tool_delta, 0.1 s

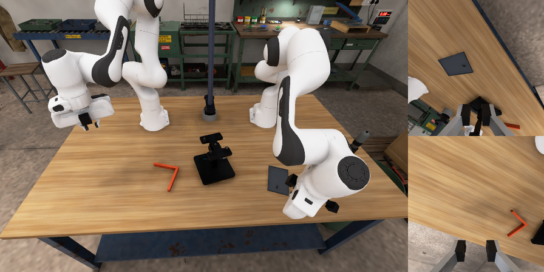R -449 491 567, -1 100 0, 88 1 47, 28. L 329 584 335, 1 93 37, -59 30 -74, 15. Camera 770, 1 69 72, 100 -1 0

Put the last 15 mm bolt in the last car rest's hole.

R500500500500500500500 L507491527496511542500
